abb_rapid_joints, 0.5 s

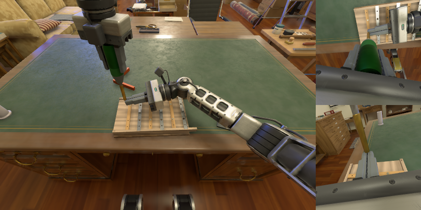R joints 43 16 -56 76 -59 56 -81, 437 106 104, -17 97 -16, 99 17 0, 1. L joints 109 33 -92 98 -74 96 47, 433 118 254, 0 0 -100, -31 -95 0, 38. Torso joints 353. Base. Head 0 50. Camera 117 0 462, 64 0 -77, 0 -100 0
T_ROB_R: MoveAbsJ [43.4,16.2,-56.2,75.5,-59.4,56.2,-81.2], vmax, fine, tool0;
T_ROB_R: g_MoveTo 0.7;
T_ROB_L: MoveAbsJ [108.6,33.4,-92.3,98.1,-73.5,95.7,47.1], vmax, fine, tool0;
T_ROB_L: g_MoveTo 37.5;
Set_torso [353.1];
Set_base [0.0,0.0,0.0];
Set_head [-0.1,50.0];

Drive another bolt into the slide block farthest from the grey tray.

T_ROB_R: g_MoveTo 15.7;
T_ROB_L: MoveAbsJ [108.7,33.3,-92.4,98.4,-73.8,95.8,47.3], vmax, fine, tool0;
T_ROB_L: g_MoveTo 0.0;
Set_head [0.0,50.0];
